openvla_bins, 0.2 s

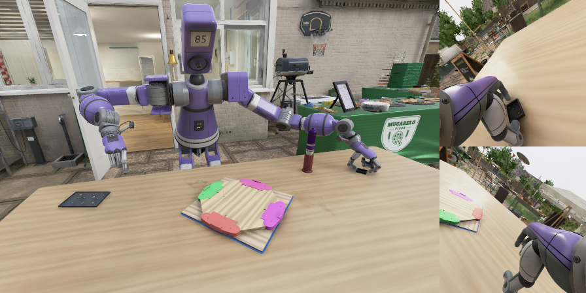R -335 87 707, 16 98 15, 48 5 -87, 37, tips 15 11 114, 15 83 114, 6 44 74, -10 40 66. L 661 114 929, 4 94 34, -73 -20 65, 30, tips 16 -16 107, 16 -78 107, 6 -44 74, -10 -40 66. Base. Camera 464, -3 -93 -36

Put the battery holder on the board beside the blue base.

128 128 128 128 128 128 99 128 128 128 128 128 128 128 128 128 128 128 128 128 132 129 128 128 128 80 128 128 128 128 128 128 128 128 128 128 128 128 128 128 128
